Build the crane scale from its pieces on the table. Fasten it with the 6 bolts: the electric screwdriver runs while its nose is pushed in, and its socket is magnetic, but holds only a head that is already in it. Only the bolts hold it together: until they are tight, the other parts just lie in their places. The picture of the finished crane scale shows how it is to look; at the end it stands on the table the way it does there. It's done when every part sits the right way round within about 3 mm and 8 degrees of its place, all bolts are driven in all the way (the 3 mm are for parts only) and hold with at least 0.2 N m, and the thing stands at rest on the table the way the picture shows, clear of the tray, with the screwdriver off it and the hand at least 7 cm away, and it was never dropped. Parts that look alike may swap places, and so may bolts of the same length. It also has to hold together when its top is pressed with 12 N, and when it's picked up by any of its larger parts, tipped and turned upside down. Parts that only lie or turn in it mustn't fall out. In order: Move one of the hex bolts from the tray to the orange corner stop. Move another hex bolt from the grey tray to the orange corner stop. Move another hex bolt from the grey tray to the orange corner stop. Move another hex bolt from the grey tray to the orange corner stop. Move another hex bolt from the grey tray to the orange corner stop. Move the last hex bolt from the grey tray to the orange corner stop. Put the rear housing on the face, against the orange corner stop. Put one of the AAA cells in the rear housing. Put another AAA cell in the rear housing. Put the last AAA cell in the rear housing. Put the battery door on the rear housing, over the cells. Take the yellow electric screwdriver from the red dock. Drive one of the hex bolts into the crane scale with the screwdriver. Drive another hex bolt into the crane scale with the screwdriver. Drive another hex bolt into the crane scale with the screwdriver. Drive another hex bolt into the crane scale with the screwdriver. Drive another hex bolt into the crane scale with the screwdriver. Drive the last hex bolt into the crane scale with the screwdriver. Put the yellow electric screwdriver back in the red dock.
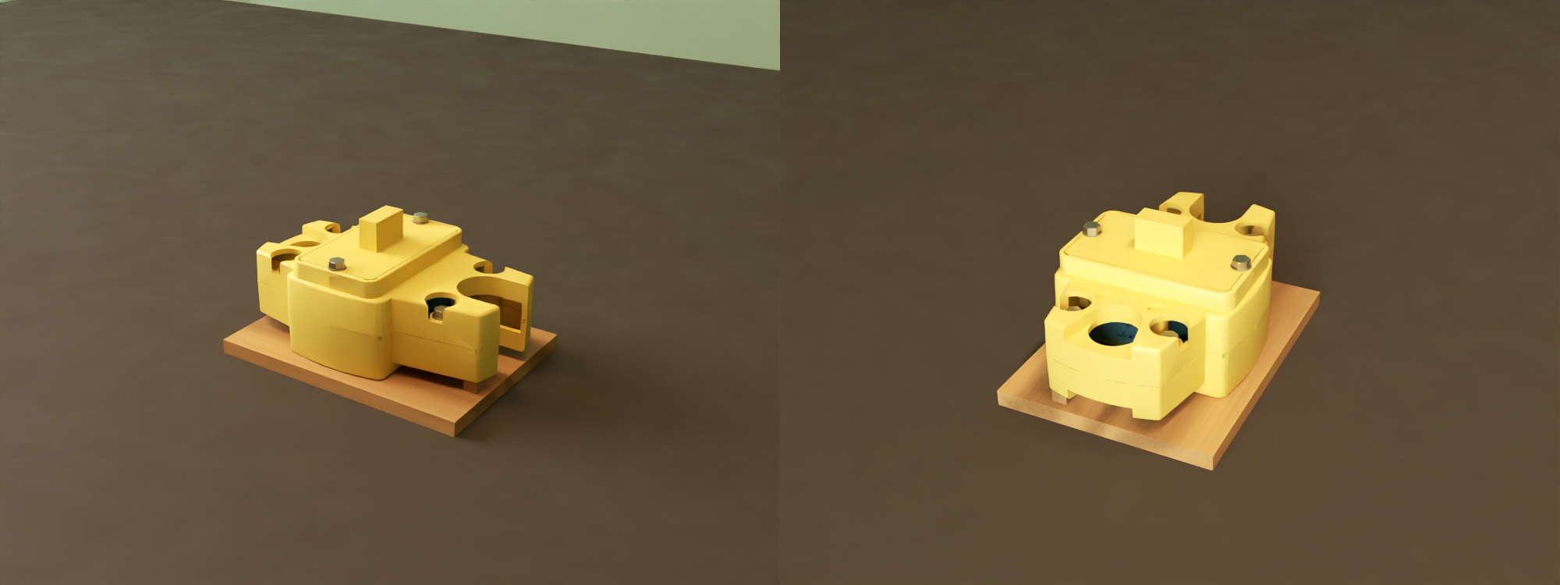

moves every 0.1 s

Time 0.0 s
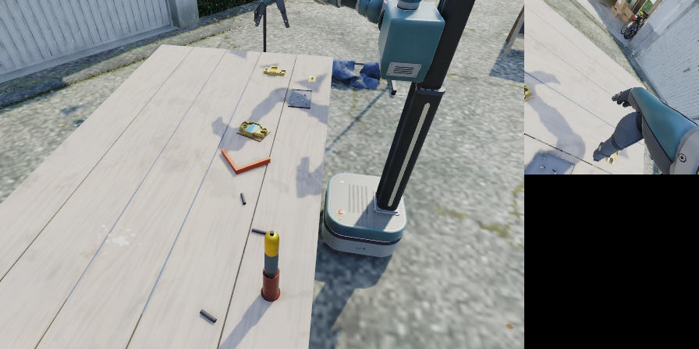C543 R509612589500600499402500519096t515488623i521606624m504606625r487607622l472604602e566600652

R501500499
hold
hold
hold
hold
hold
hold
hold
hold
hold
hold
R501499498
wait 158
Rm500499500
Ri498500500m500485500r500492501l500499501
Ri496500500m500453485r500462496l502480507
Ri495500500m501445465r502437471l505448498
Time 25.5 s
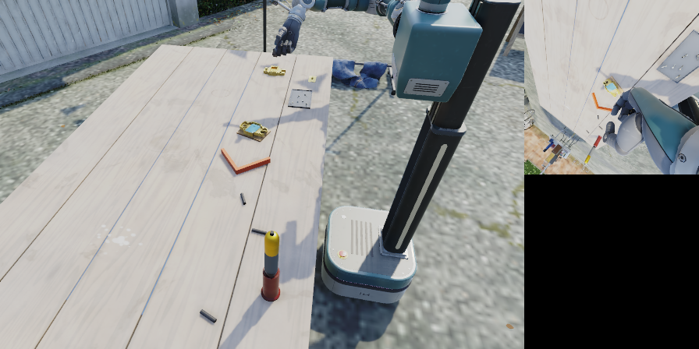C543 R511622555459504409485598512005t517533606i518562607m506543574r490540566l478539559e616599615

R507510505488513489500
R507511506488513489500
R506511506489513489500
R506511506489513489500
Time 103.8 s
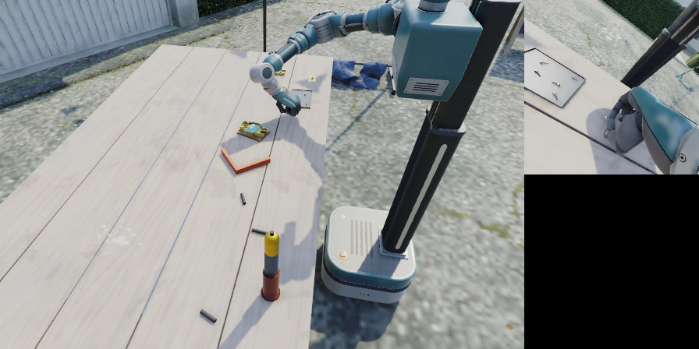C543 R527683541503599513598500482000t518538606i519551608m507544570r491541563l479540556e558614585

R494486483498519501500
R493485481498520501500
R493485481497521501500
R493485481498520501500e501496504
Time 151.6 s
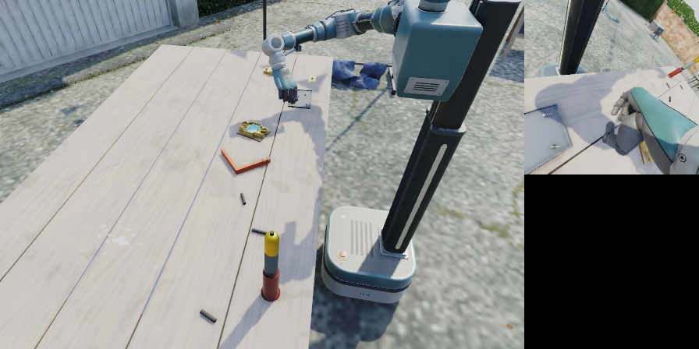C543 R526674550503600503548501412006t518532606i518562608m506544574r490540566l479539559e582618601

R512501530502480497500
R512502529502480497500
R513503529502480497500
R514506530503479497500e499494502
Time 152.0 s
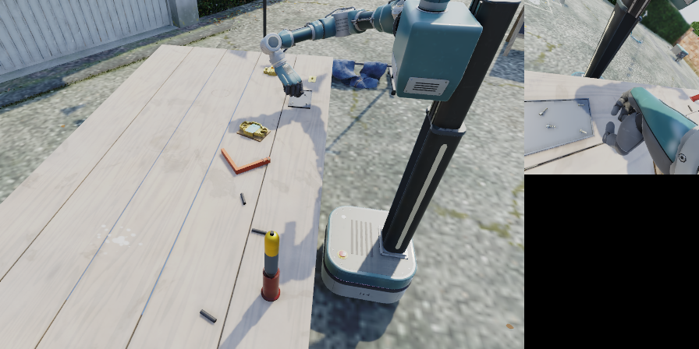C543 R531675563505600506571501429006t518532606i518562608m506544574r490540566l479539559e583616602

R514510532503479497500
R515512532503480498500
R514514531502481498500
R513515528502483498500
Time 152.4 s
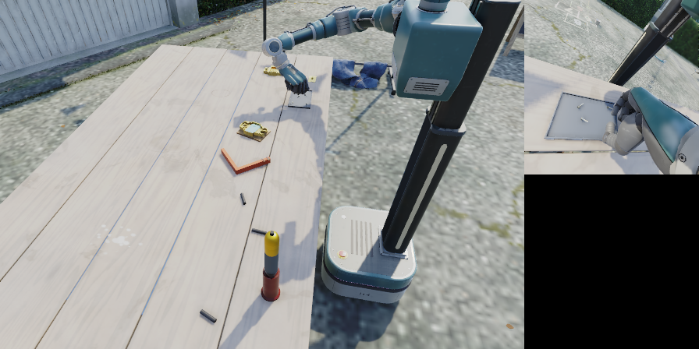C543 R537680576506599510587500451006t518532606i518562608m506544574r490540566l479539559e584615603

R509514523502486498500
R506511514502491499500
R503507506501495500500
R501503501
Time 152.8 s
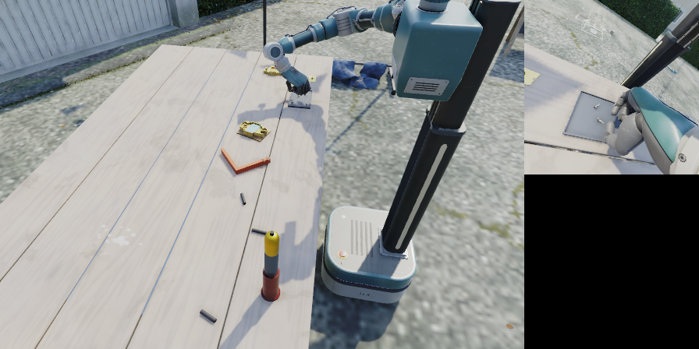C543 R539684582506599512592499462006t518532606i518562608m506544574r490540566l479539559e585615603

hold
hold
hold
hold
hold
hold
hold
hold
hold
R501500499
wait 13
R501501500
R501503500
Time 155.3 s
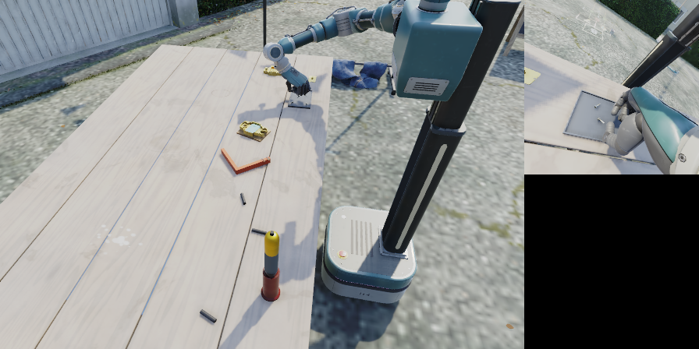C543 R539685582506599513592499462006t518532606i518562608m506544574r490540566l479539559e585615603

R501505502501500500500
R502504502
R502504503
R502503503
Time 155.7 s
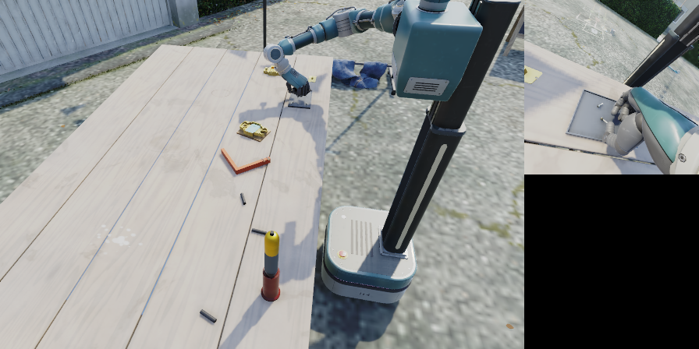C543 R539686583506599513592500462006t518532606i518562608m506544574r490540566l479539559e585616603

R502503503
R502503501
R502504500
R501505500
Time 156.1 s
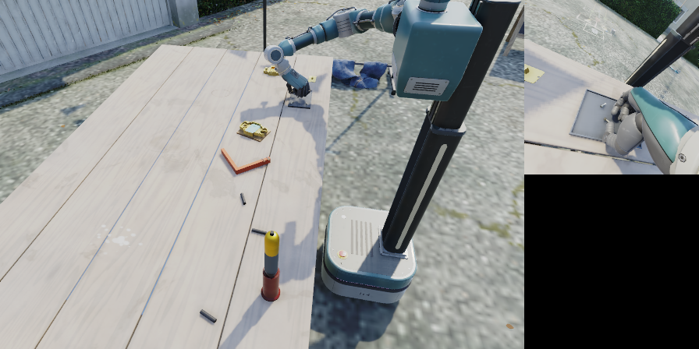C543 R539688584506599513592500462006t518532606i518562608m506544574r490540566l479539559e585616603

R500505500
R501505499
R501505498
R501506499
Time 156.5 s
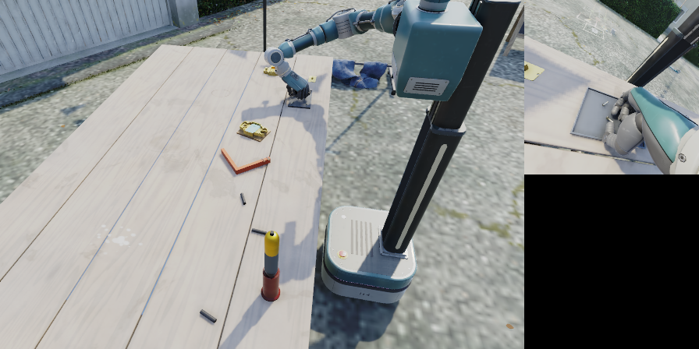C543 R540690584506599513592500462006t518532606i518562608m506544574r490540566l479539559e585617603

R500504499
R501499499
hold
hold
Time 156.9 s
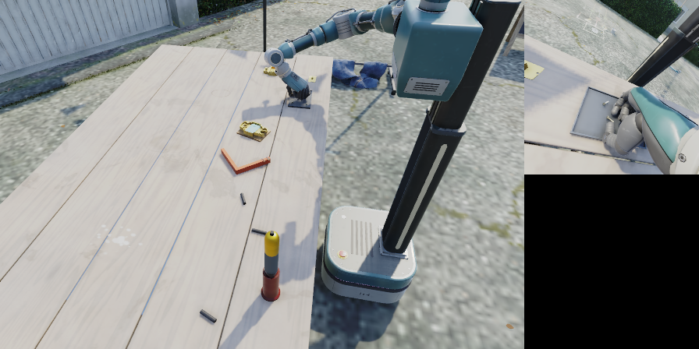C543 R540691584506599513592500462006t518532606i518562608m506544574r490540566l479539559e585617603

R500500499
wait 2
Rt500501500i500499500
Rt500505500i501495500
hold
Ri501495500
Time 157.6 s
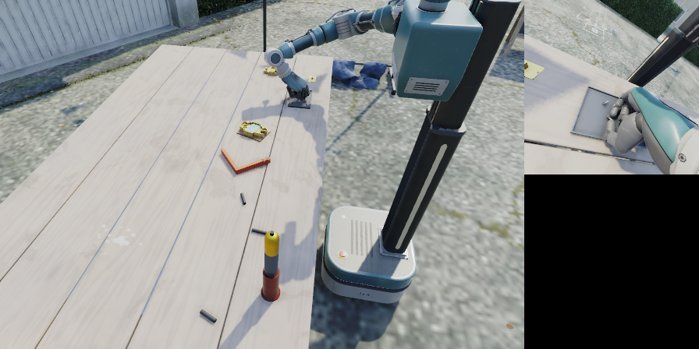C543 R539691584506599513592500462000t518536606i519558608m506544574r490540566l479539559e585617603

Ri500495500
Ri500495500
Rt499501500i500495500
Rt500502500
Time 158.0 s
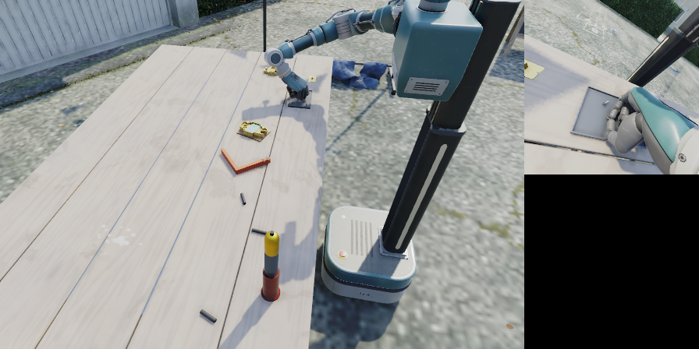C543 R539691584506599513592500462000t517538606i519552608m506544574r490540566l479539559e585617603

Rt500503500
Rt500504500
Rt500500499i500498499r500500499l500500499
Rm500500498r500500498l500500498
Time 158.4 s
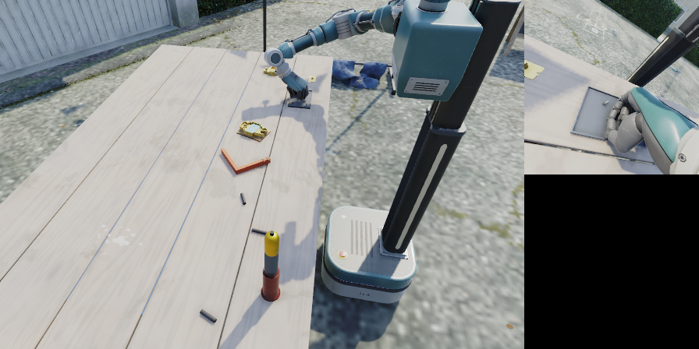C543 R539691584506599513592500462000t517539606i519552608m506544574r490540566l479539559e585617603

R501500499
R501499499t500501500m500500497r500501498
Rr500501498l501501499
hold
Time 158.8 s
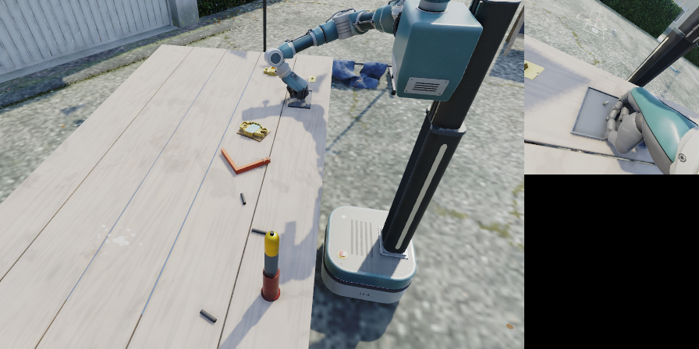C543 R540691584506599513592500462000t517538606i519551608m507544571r490541563l479540557e585617603

R500500499
hold
hold
R501500499
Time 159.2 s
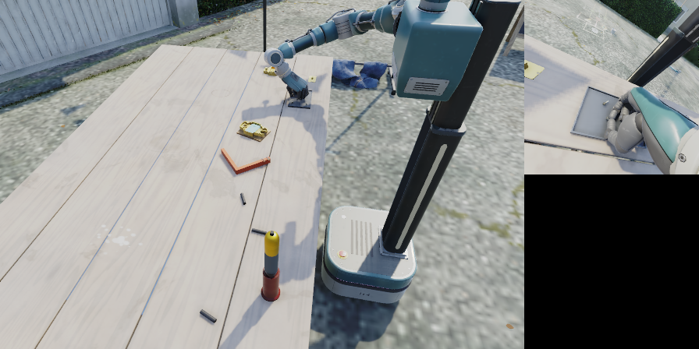C543 R539691584506599513592500462000t517538606i519551608m507544571r490541563l479540557e585617603

hold
hold
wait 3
R501498499
R501495499
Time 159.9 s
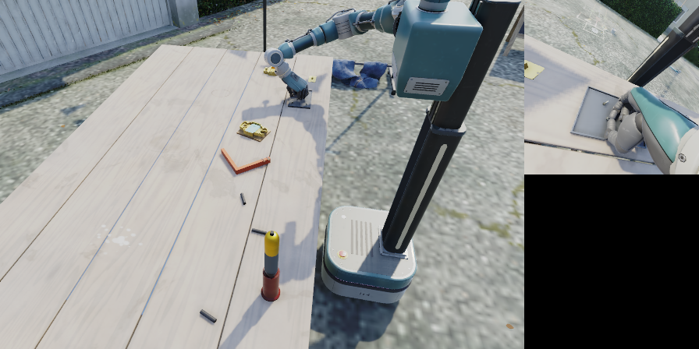C543 R540691584506599513592500462000t517538606i519551608m507544571r490541563l479540557e585617603

R500491499
R500488499
R501487499
R501488500
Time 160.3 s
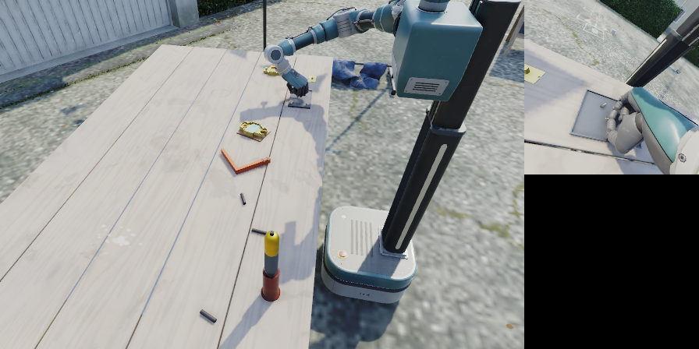C543 R539687584506599513592500462000t517538606i519551608m507544571r490541563l479540557e585616603

R501491499
R500495499
hold
hold
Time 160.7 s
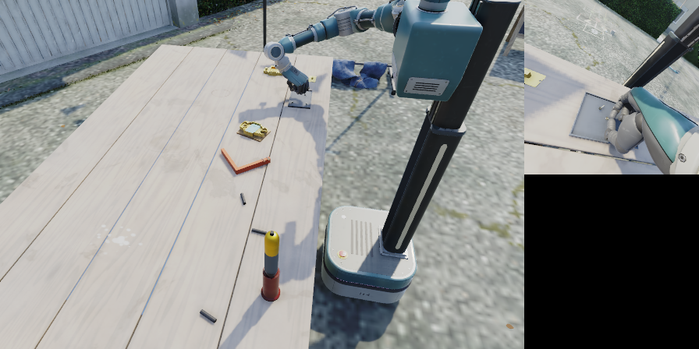C543 R539685584506599513592500462000t517538606i519551608m507544571r490541563l479540557e586615604

R501499499
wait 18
R500499498500501500500
R499497494500503500500
R496494487499507501500
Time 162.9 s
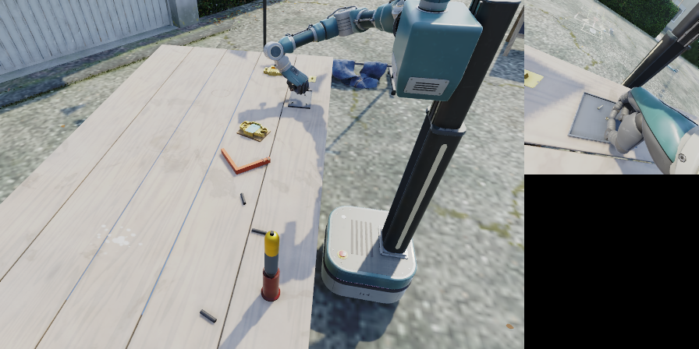C543 R539684583506599513591500459000t517538606i519551608m507544571r490541563l479540557e586615604

R491491479499512502500
R488489472498516502500
R487488467498518502500
R488488464498520502500
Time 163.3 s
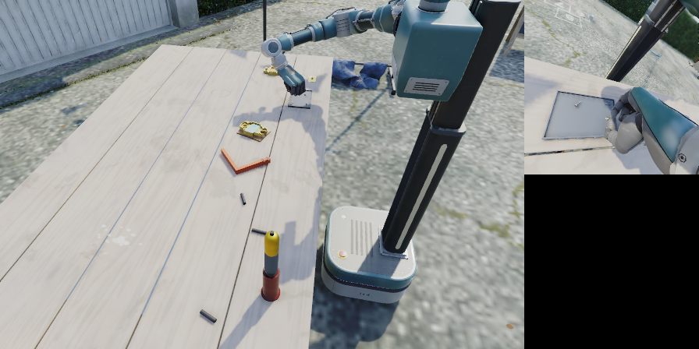C543 R534680572506599510580501440000t517538606i519551608m507544571r490541563l479540557e584616603

R489487463498520502500
R489486464498521502500
R488487464498520503500e498500499
R487489464498520503500
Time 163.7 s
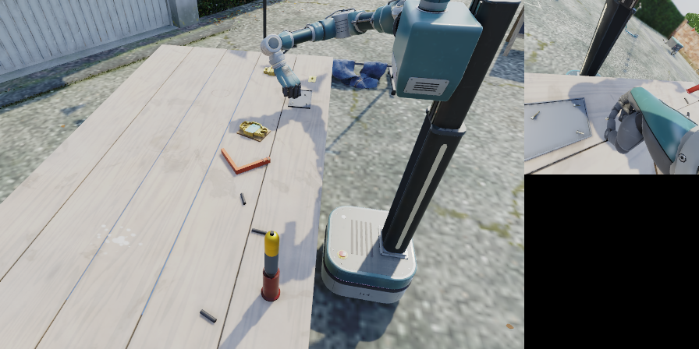C543 R529675557505600506560502420000t517538606i519551608m507544571r490541563l479540557e583617602

R487493464498520503500
R488496464499521503500
R488499464499521503500
R488499464499520503500
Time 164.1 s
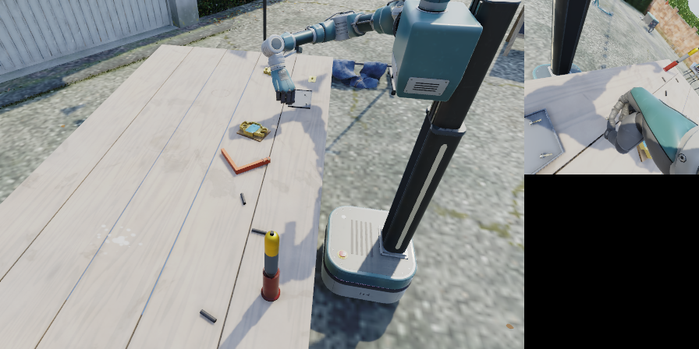C543 R523674543503600503535502406000t517538606i519551608m507544571r490541563l479540557e582619600

R487501464499520503500
R487501464500520504500e496505495
R488501464500521504500
R489500464500520504500
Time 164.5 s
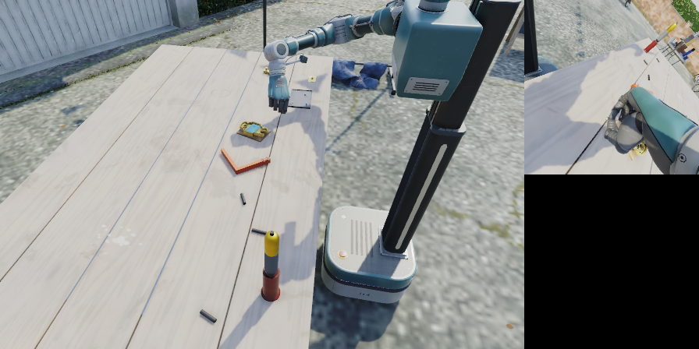C543 R518674529499600503507503400000t517538606i519551608m507544571r490541563l479540557e580622598

R488500463500520503500
R487500463501520503500
R486499463501521503500
R485499463501521504500
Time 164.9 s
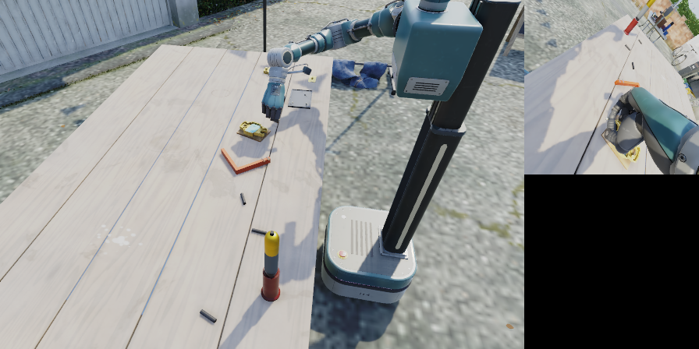C543 R512674515497600505478504402000t517538606i519551608m507544571r490541563l479540557e576625593

R486500463501521504500
R487500463501520503500
R487499464502520503500
R486499465502520503500
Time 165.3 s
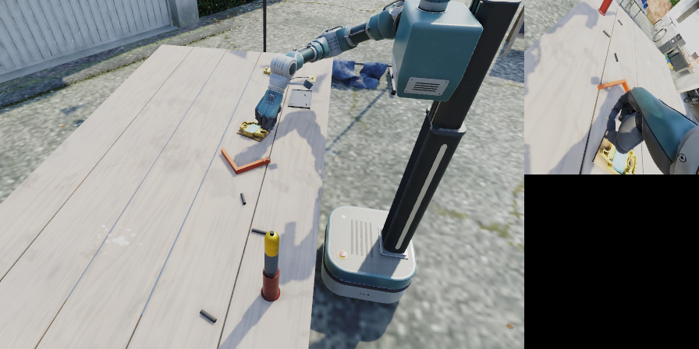C543 R506674500494599509452505412000t517538606i519551608m507544571r490541563l479540557e569630585

R487499464502521503500
R487500463502521502500
R487502463502521502500
R486505463503520502500e481511459
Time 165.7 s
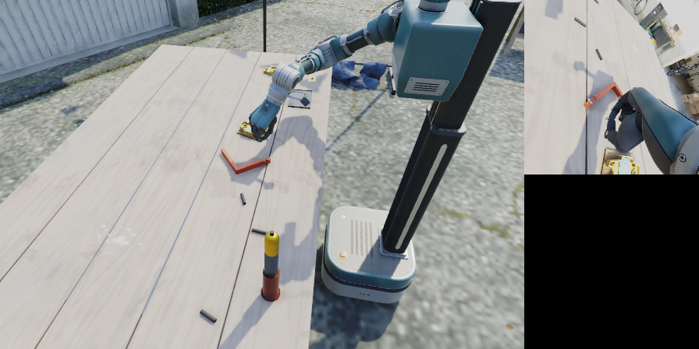C543 R500675486495599512429505430000t517538606i519551608m507544571r490541563l479540557e561636571

R487507463503520502500
R487507464503519502500
R489509469502516502500
R492510477502512501500
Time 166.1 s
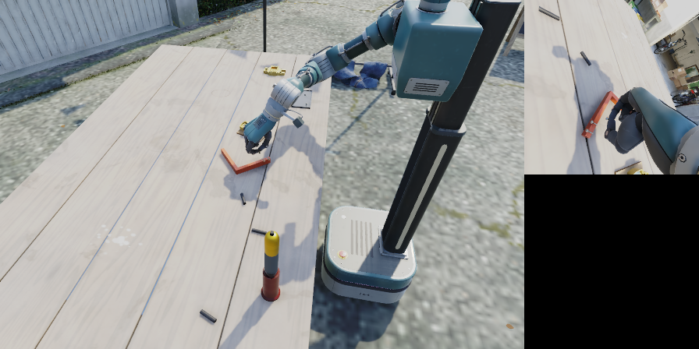C543 R495678473496599517414506449000t517538606i519551608m507544571r490541563l479540557e555639553

R496510487501507501500
R498508494501504501500
hold
hold
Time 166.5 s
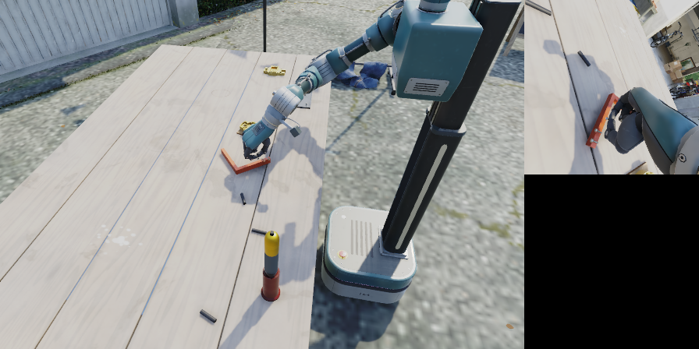C543 R494681471497598518411506454000t517538606i519551608m507544571r490541563l479540557e555641547

hold
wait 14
R501501499
R501504499
R501507499
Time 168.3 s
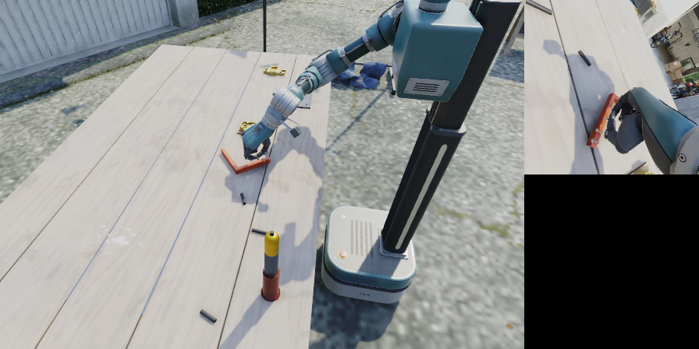C543 R494682471497598518411505454000t517538606i519551608m507544571r490541563l479540557e555641548

R501507499
R501507500
R501506500500499500500
R501506501
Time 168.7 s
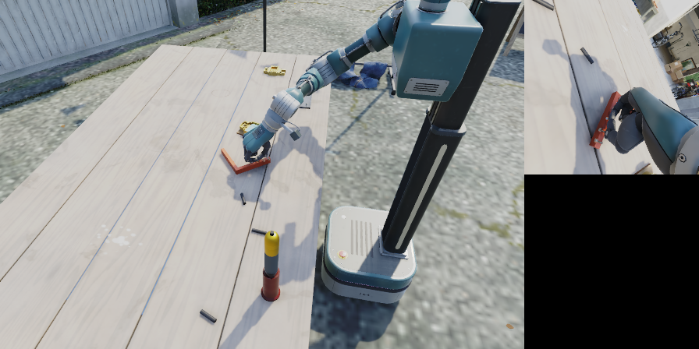C543 R494684471497598518412506453000t517538606i519551608m507544571r490541563l479540557e556642548

R501505500
R501506499
R501506499
R501505499
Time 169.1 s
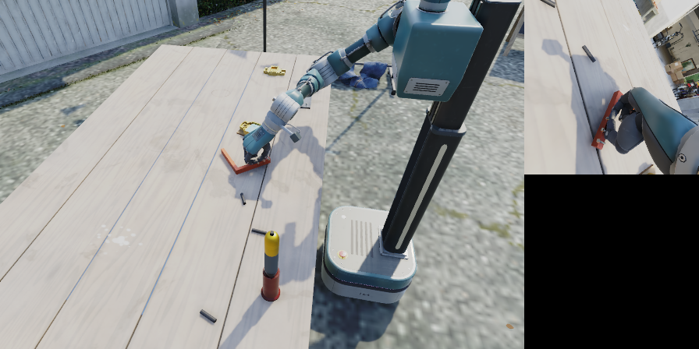C543 R494686471496598518412505453000t517538606i519551607m507544571r490541563l479540557e556643548

R501499499
R501499499i500499500
hold
hold
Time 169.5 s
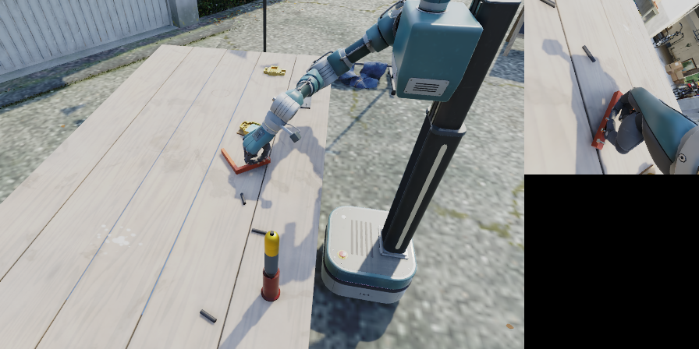C543 R494686471497598518412506453000t517538606i519551607m507544571r490541563l479540557e556643547

hold
hold
hold
hold
R501500500
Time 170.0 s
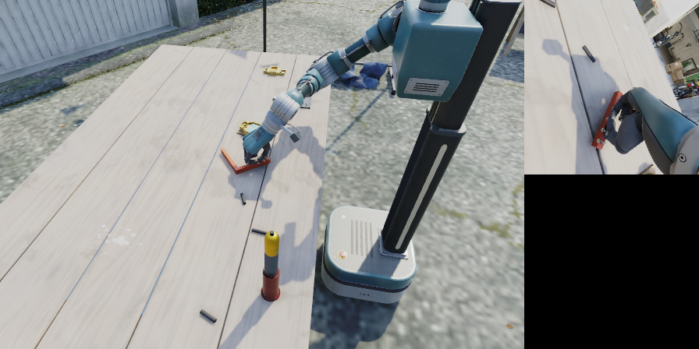C543 R494686471497598518412506453000t517538607i519551607m507544571r490541563l479540557e556643547

R500501501
R499501502
R499501503i500499500
R499501503
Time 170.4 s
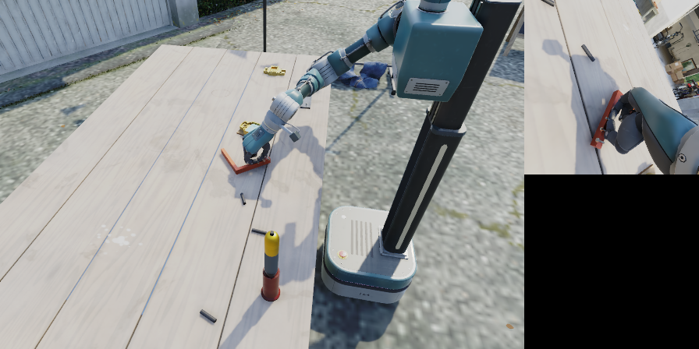C543 R494686472497598518412506453000t518537607i519551607m507544571r490541563l479540557e557643548

hold
hold
hold
hold
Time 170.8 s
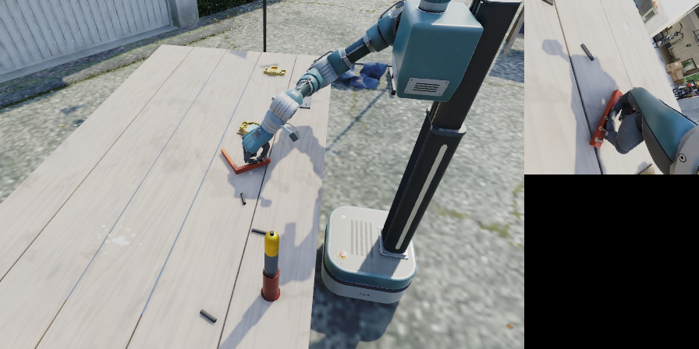C543 R494686472497598518412505453000t517537607i519550607m507543570r490541563l479540557e557643548

Re509511493
Rt500501499
Rt500499500i500501500
Rt500498500
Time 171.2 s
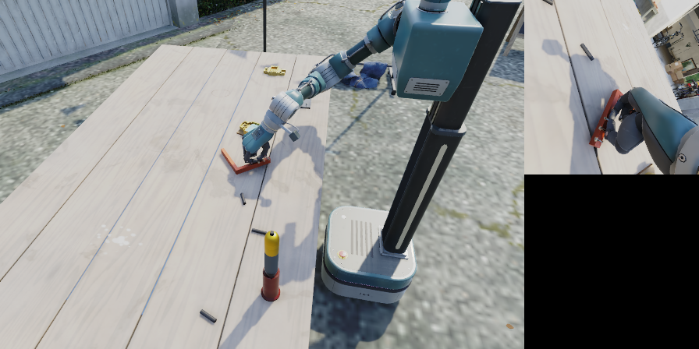C543 R493686472497598518412506453000t517537607i519550607m507543570r490541563l479540557e559645547

Rt500497500i499503500
Rt500497500
Ri499504501
Rt500500501i499504501
Rt500501500
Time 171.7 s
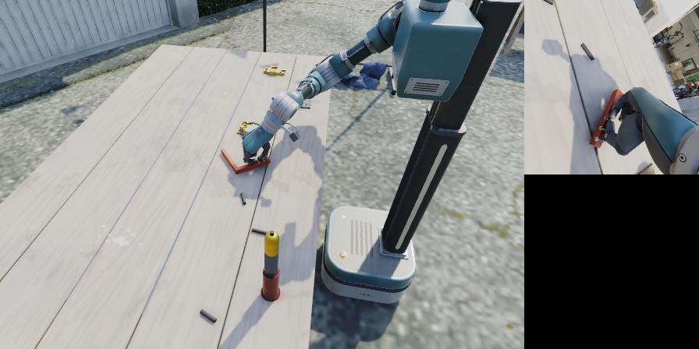C543 R494686472497598518412506453000t517534607i519554606m507543570r490541563l479540557e559645547

Ri499504501
Ri499503502
hold
hold
hold
hold
hold
hold
hold
Ri499501502
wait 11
Ri500501501
hold
hold
hold
hold
hold
hold
hold
hold
hold
Ri499501501
hold
hold
hold
hold
hold
hold
hold
hold
Ri499502500
hold
hold
Ri499501501
hold
hold
hold
Ri499501502
hold
hold
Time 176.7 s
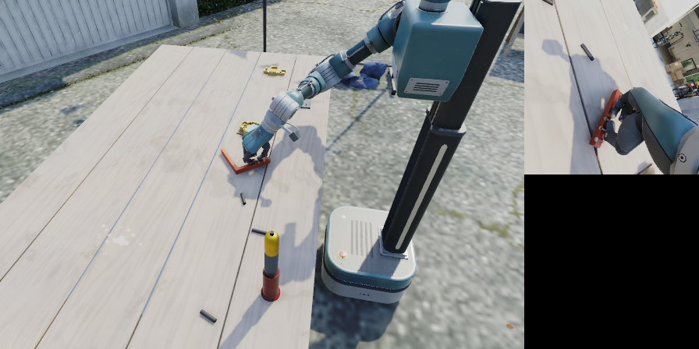C543 R494686472497598518412505453000t517535606i519554607m506543570r490541563l479540557e559645547

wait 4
R501500499
R501497499
R501493500
R502487502500498500500
R505484507499494500500t500497500i499506499m500500502r500500502l500499501
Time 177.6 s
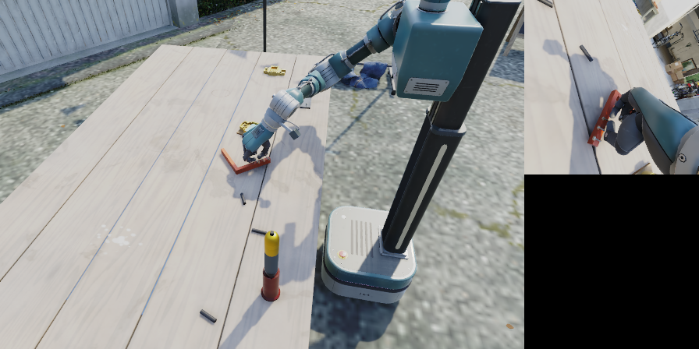C543 R494684473497598518412506453000t517535606i518556609m506543570r490541563l479540557e558645547

R509484514498489500500l500500502
R513487521498485500500m500500502r500500502l500500502
R516488526498482500500m500500502r500500502l500500502
R517490528497480499500
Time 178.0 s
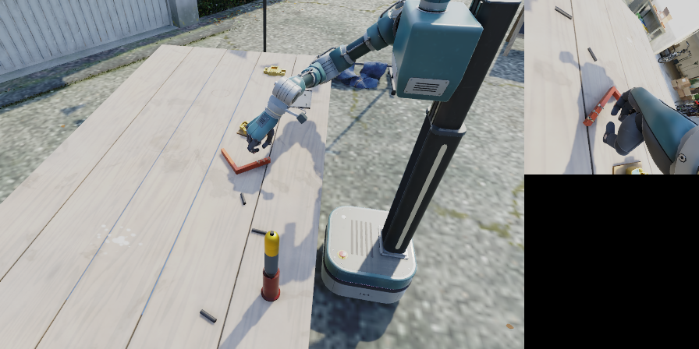C543 R498678480493599515423504437005t517532606i518561608m507543573r490541565l479540559e561642560

R518490528497479499500
R517491527497480498500
R516491526497480498500
R515494526497480498500
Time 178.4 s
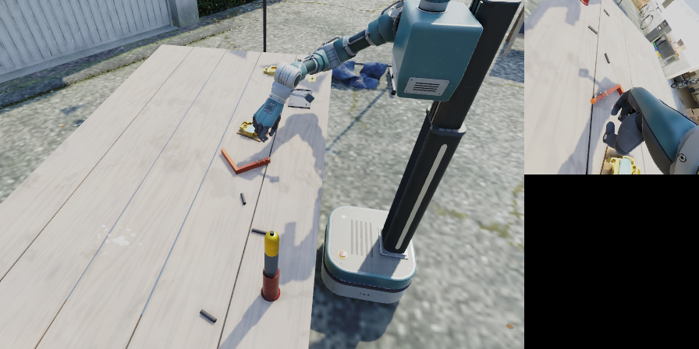C543 R505675491492599508444502417005t517532606i518562608m507543574r490541566l479539560e567637575

R515497527497479498500
R515499528498479498500
R515499528498480498500
R515500527498480497500
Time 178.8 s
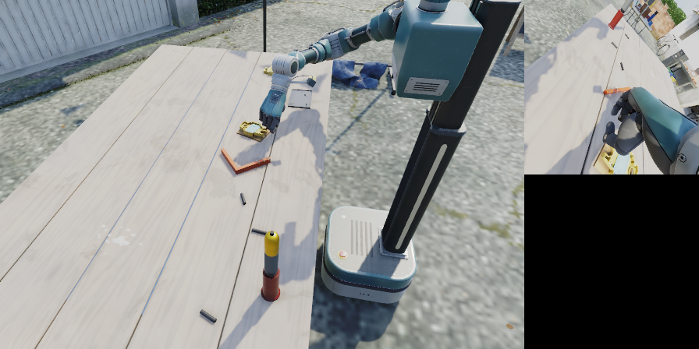C543 R511674502492600503470500405005t517532606i518562608m507543574r490541566l479539560e573632586

R515500526498480497500
R515501526498479497500
R516501526498479497500
R516500526499479497500
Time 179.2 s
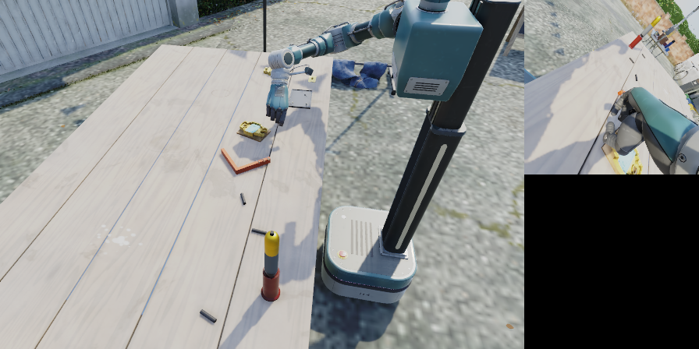C543 R517674513496600498498498400005t517532606i518562608m507543574r490541566l479539560e577628592

R516499526499480497500
R516499526499480497500
R515500526499480496500
R515501525500479496500
